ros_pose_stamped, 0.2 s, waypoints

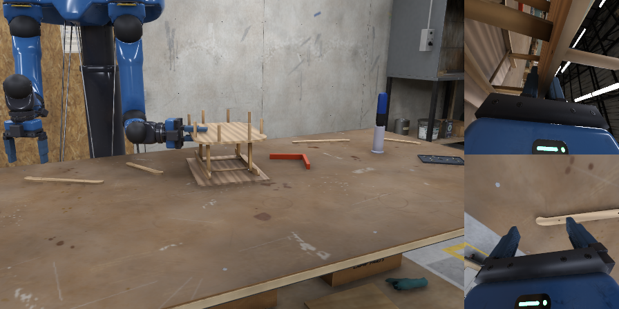R 558 33 68, 0 0 -100, 0 100 0, 94. L 428 566 130, -1 100 0, 0 0 100, 18. Base. Camera 1684 775 406, -96 -9 -26, -9 100 0
right_pose: {position: {x: 0.5585, y: 0.0325, z: 0.0681}, orientation: {x: 0.000, y: -1.000, z: 0.001, w: 0.001}}
right_gripper: {position: 0.0940}
left_pose: {position: {x: 0.4283, y: 0.5664, z: 0.1300}, orientation: {x: 0.004, y: -0.707, z: -0.708, w: 0.005}}
left_gripper: {position: 0.0184}
base: {forward: 0.0000, left: 0.0000, turn_left: 0.000}

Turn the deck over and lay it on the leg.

right_pose: {position: {x: 0.5589, y: 0.0330, z: 0.0686}, orientation: {x: 0.000, y: -1.000, z: 0.001, w: 0.001}}
left_pose: {position: {x: 0.4285, y: 0.5667, z: 0.1300}, orientation: {x: 0.001, y: -0.703, z: -0.711, w: 0.005}}
left_gripper: {position: 0.0371}
base: {forward: -0.0002, left: 0.0000, turn_left: 0.001}
